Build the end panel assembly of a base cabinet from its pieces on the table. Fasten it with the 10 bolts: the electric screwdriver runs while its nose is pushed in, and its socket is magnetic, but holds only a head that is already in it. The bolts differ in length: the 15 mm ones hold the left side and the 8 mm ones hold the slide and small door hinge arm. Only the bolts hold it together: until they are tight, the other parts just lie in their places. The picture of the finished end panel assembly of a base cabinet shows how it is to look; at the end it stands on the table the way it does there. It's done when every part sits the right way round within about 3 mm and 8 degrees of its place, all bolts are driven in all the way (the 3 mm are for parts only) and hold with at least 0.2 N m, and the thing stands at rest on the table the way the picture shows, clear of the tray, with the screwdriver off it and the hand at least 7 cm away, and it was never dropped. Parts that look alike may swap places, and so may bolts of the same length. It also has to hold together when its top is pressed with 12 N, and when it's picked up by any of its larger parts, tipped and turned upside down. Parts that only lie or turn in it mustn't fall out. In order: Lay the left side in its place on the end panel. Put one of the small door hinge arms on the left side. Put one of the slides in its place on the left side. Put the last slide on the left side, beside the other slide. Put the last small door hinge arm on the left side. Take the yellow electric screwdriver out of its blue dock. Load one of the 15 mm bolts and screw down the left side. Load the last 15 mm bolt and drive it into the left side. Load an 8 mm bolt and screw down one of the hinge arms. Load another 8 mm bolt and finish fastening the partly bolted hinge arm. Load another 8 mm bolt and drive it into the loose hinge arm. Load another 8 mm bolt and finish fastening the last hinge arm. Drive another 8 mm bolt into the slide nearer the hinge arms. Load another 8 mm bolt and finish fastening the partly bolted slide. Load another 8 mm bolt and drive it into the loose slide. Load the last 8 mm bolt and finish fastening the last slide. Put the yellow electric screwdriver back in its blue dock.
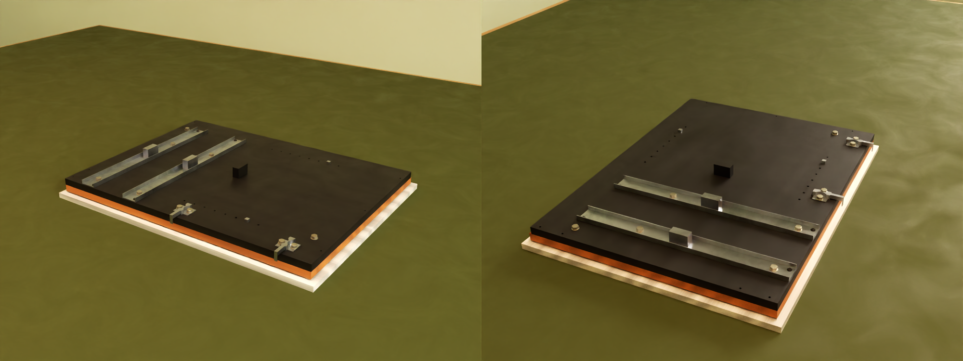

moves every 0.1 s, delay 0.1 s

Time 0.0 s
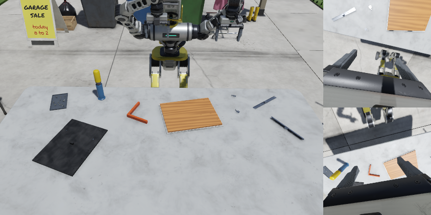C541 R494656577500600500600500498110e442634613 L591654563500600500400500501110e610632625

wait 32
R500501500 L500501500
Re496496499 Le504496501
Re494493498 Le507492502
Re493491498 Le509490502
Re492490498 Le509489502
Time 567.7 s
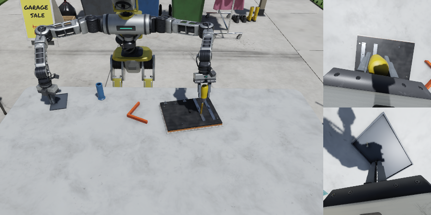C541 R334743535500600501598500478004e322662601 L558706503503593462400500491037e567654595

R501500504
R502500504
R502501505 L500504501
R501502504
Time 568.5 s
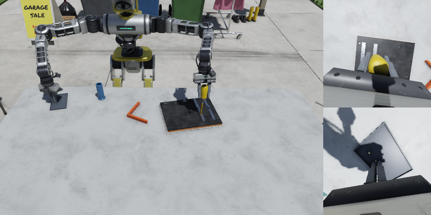C541 R336744539500600501598500478004e321662603 L558707503503593462400500491037e567654595

R500501502
R500501502
hold
R500501501
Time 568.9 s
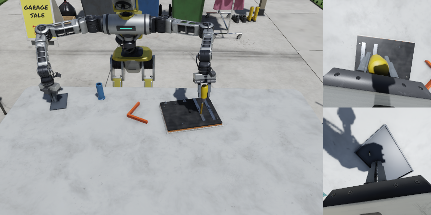C541 R335744540500600500598500478004e320662604 L558707503503593462400500491037e567654595

hold
R500501500500500500495
hold
hold
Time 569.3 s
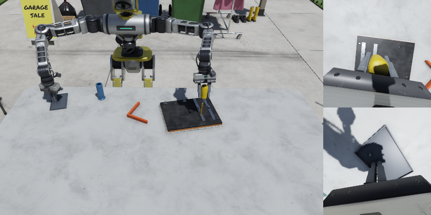C541 R335744540500600500598500478003e320662604 L558707503503593462400500491037e567654595

hold
hold
hold
hold
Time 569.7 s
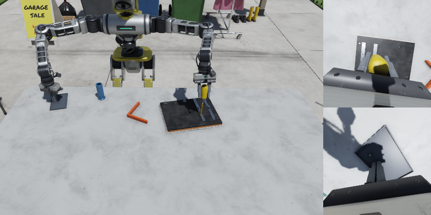C541 R335744540500600500598500478002e320662604 L558707503503593462400500491037e567654595

hold
hold
hold
hold
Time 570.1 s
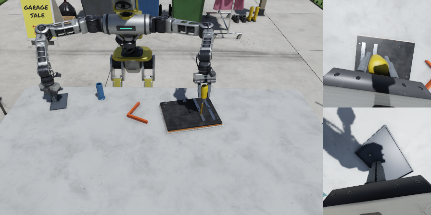C541 R335744540500600500598500478002e320662604 L558707503503593462400500491037e567654595

hold
hold
hold
L500503501
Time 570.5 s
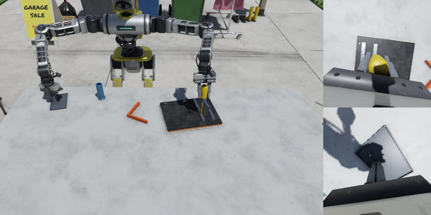C541 R335744540500600500598500478002e320662604 L558707503503593462400500491037e567654595

L500501501
L500499500
L500498500
L499497500
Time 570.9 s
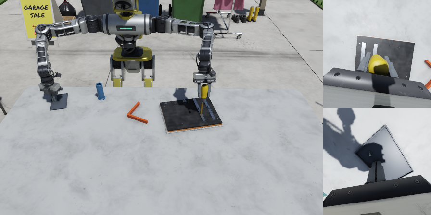C541 R335744540500600500598500478002e320662604 L558706503503593462400500491037e567654595

hold
hold
hold
hold
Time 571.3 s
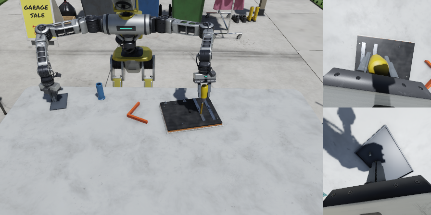C541 R335744540500600500598500478002e320662604 L558706503504593463400500491037e567654594

hold
hold
hold
hold
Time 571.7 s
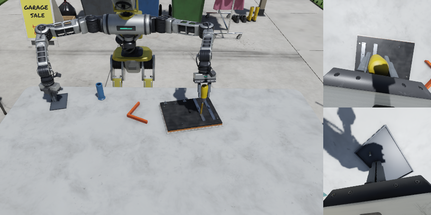C541 R335744540500600500598500478002e320662604 L558706503503593463400500491037e567654594

hold
L500499501
hold
L500500500
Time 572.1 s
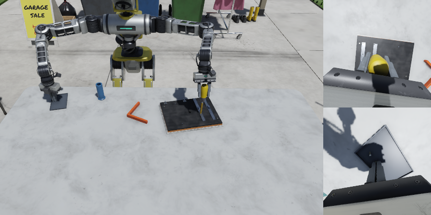C541 R335744540500600500598500478002e320662604 L557706503503593463400500491037e567653594

L500501500
hold
L500502501
L500503500
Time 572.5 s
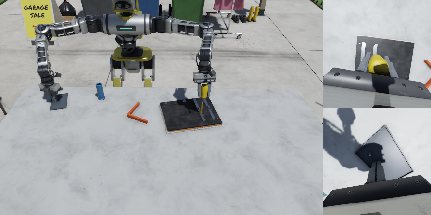C541 R335744540500600500598500478002e320662604 L557706503503593463400500491037e567653594

L501505500
L501506501
L501506501
L500506501
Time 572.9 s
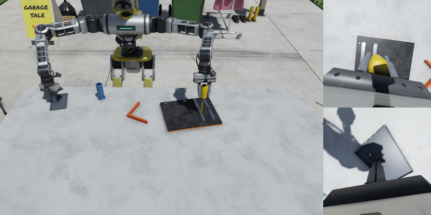C541 R335744540500600500598500478002e320662604 L558706503503593462400500491037e567654595

hold
L499503501
hold
L500503501
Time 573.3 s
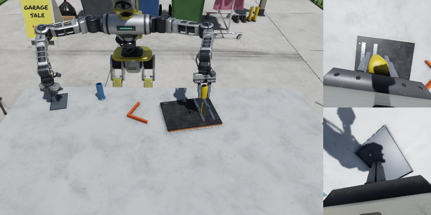C541 R335744540500600500598500478002e320662604 L558706503504592462400500491037e568654595

hold
hold
hold
hold
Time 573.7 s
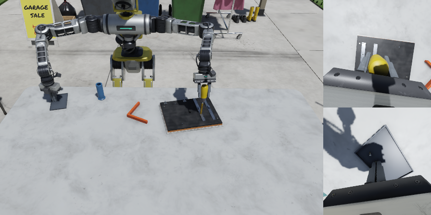C541 R335744540500600500598500478002e320662604 L558706503503592462400500491037e568654595

hold
hold
hold
hold
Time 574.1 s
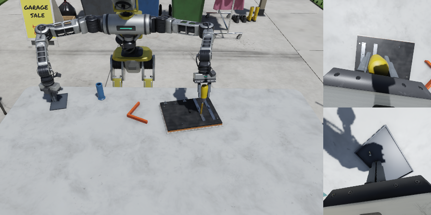C541 R335744540500600500598500478002e320662604 L558706503503592462400500491037e568654595

hold
hold
L500501501
L500498500
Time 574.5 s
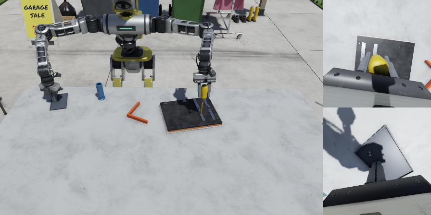C541 R335744540500600500598500478002e320662604 L558706503503592462400500491037e568654595

L500497500
L500495500
L499494501
hold
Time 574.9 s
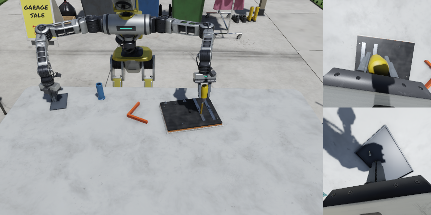C541 R335744540500600501598500478002e320662604 L558706503503593463400500491037e567654595

hold
hold
hold
hold
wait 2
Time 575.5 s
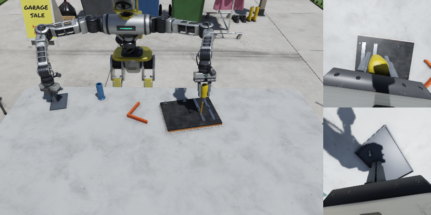C541 R335744540500600500598500478002e320662604 L558705503503593463400500491037e567653595

L500500500
L499501501
L498500503
L499500502
L500500499
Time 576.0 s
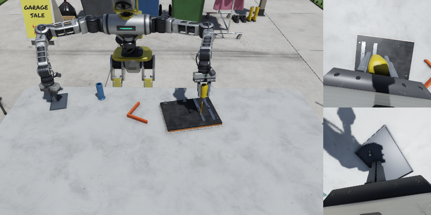C541 R335744540500600500598500478002e320662604 L557706504503593463400500491037e568654595

L500500496
L500499496
hold
L501499501
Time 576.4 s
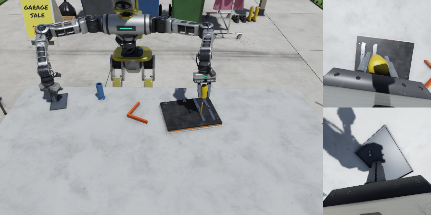C541 R335744540500600500598500478002e320662604 L557706502503593463400500491037e567653594

L502499503
L503499504
L500500502
L497500500
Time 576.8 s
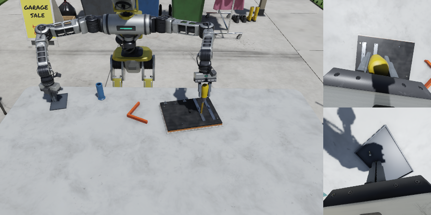C541 R335744540500600500598500478002e320662604 L558706503503593463400500491037e568654595

L495500499
L495500499
L498500499
L501499499
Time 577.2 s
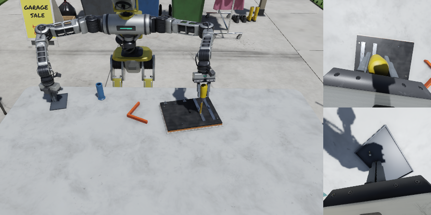C541 R335744540500600500598500478002e320662604 L557706503504593463400501491037e567654594

L503499500
L502499500
hold
hold
